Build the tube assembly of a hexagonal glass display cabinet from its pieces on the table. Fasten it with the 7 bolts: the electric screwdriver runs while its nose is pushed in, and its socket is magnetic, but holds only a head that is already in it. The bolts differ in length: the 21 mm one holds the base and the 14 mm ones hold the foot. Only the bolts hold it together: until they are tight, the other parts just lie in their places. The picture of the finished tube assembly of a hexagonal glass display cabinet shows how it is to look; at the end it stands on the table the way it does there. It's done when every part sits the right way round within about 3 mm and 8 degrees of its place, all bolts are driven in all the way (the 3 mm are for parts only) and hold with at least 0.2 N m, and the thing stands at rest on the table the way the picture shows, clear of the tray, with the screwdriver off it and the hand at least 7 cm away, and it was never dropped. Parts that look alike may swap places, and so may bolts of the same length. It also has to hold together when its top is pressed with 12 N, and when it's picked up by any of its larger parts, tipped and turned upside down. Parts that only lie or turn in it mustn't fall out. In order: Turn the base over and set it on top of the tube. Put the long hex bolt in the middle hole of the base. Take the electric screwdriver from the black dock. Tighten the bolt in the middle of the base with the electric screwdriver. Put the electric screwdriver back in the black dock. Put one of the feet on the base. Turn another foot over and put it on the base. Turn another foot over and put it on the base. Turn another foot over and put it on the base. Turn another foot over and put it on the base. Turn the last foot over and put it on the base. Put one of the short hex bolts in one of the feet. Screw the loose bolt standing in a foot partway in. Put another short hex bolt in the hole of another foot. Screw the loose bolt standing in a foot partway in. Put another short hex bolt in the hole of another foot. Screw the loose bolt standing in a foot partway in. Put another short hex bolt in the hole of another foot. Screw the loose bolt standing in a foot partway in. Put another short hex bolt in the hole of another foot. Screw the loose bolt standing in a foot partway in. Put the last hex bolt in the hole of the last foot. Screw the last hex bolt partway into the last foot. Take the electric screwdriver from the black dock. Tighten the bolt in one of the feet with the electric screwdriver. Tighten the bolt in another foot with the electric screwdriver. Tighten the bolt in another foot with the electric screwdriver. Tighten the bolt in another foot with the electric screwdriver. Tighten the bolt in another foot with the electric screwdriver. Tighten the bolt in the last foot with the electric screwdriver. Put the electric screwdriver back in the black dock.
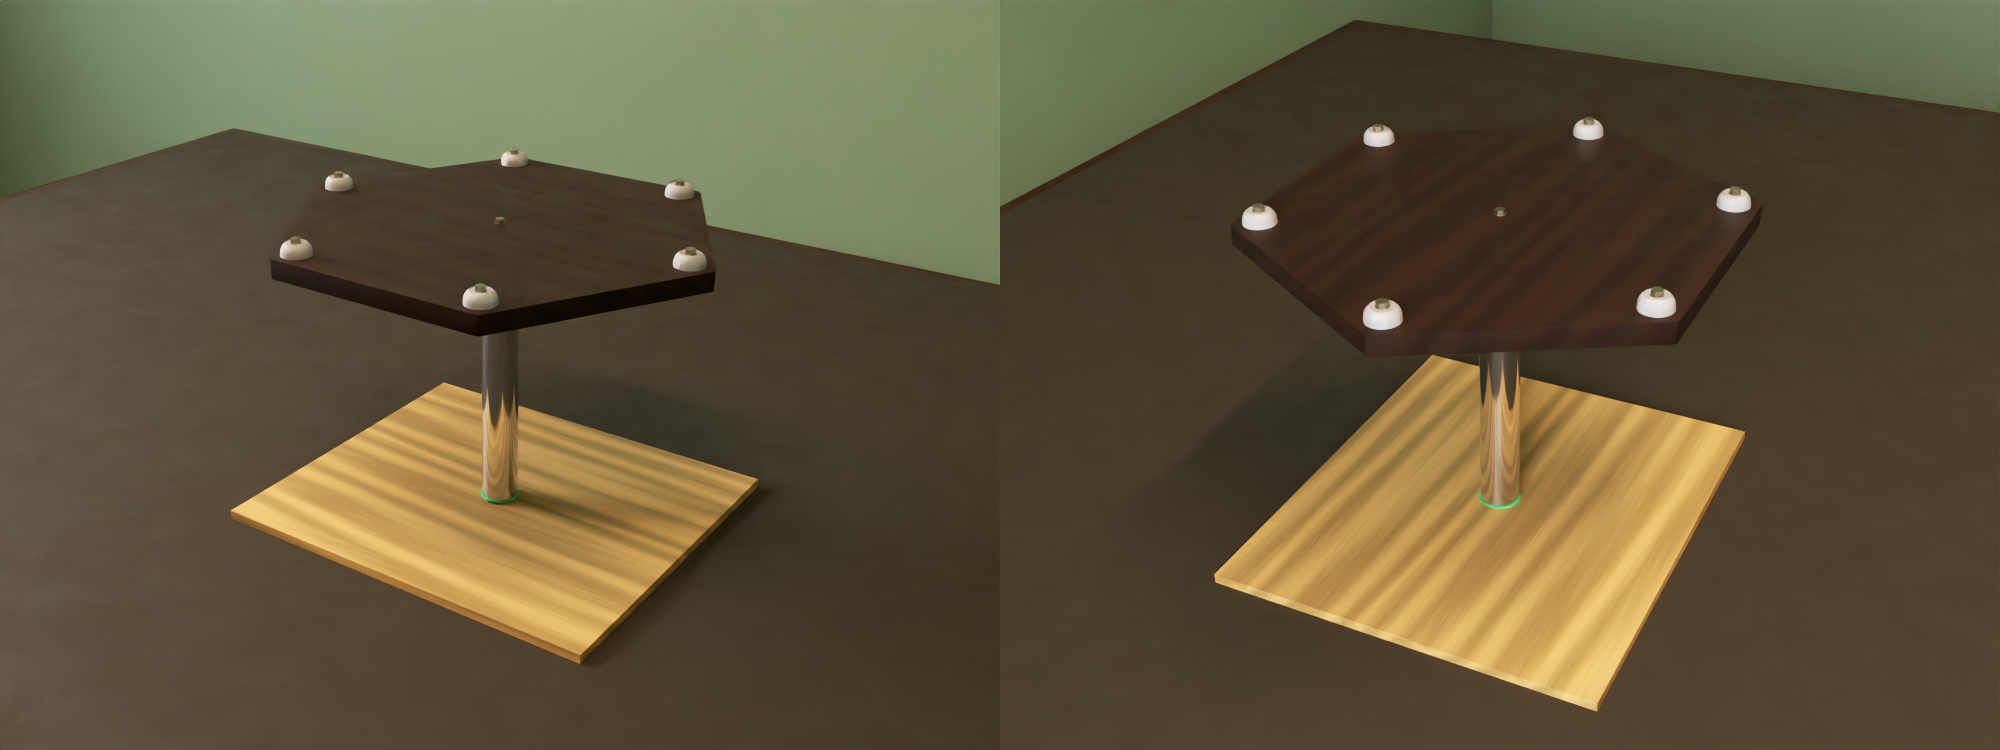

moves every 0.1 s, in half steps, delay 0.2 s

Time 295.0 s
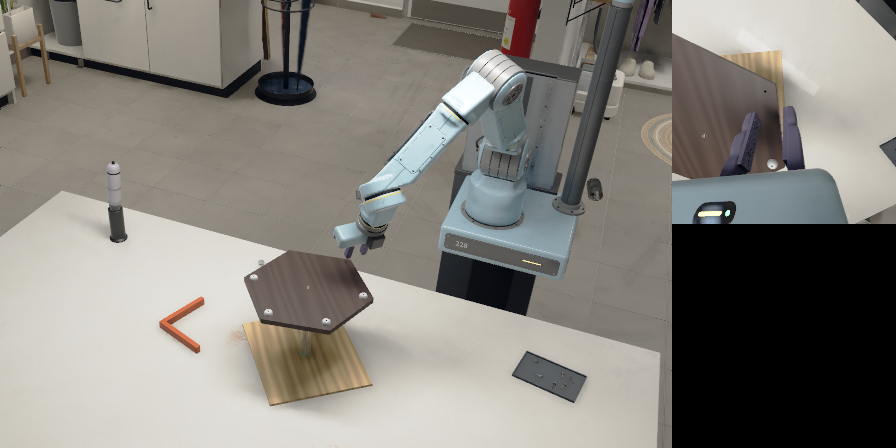C534 R530760611485594531589500545028e593659623

R431514572512498507500
R435528569512498507500
R440542565512500507500
R444554561511498508500
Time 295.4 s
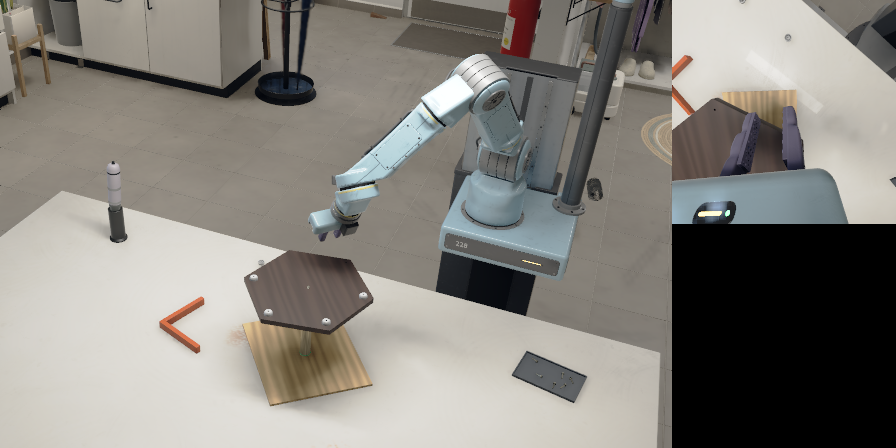C534 R516761627480590539589500546028e585662624

R445562559511498508500
R447566560514498508500
R447566556514498508500
R448566554511498508500
